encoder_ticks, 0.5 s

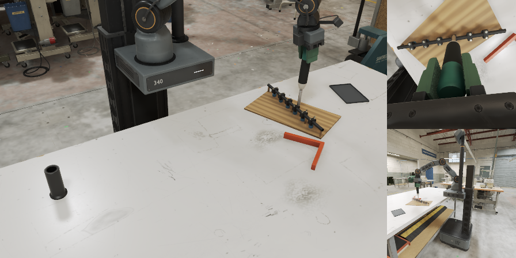R joints -40 37 83 9 52 134, 470 374 235, 3 19 -98, 99 -15 0, 30. Torso joints 525. Base. Camera 1267 -544 732, -71 42 -57, 51 86 -1
1592,2473,2987,2146,2641,3570,30,525,0,0,2048

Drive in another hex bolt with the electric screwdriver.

1643,2493,2960,2236,2681,3480,0,525,0,0,2048
